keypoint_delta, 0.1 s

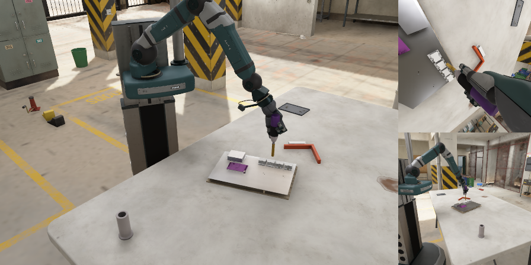R 294 641 1130, 28 53 -80, 56 58 59, 0, tips 71 93 78, 22 46 84, 5 40 72. Base. Camera 815, -2 48 88, 100 4 0

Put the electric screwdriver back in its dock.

R501499501499500500499500500t493503502i500498493m500502494
